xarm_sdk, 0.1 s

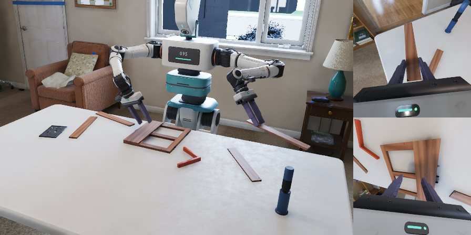R 522 -62 99, -22 42 -88, -23 -90 -37, 66. L 454 531 182, 26 61 -75, 94 -32 6, 44. Base. Camera 1922 715 767, -86 -36 -37, -40 92 3
right.set_servo_cartesian([521.6, -62.2, 99.1, -157.2, 17.1, -7.2])
right.set_gripper_position(438)
left.set_servo_cartesian([454.2, 530.9, 182.3, 175.4, -41.1, 74.2])
left.set_gripper_position(291)
base.move(0.0, 0.0, 0.0)

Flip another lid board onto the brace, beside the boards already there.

right.set_servo_cartesian([521.3, -58.4, 114.4, -146.1, 26.3, -8.1])
left.set_servo_cartesian([463.8, 482.7, 190.7, 173.3, -37.4, 75.0])
left.set_gripper_position(204)
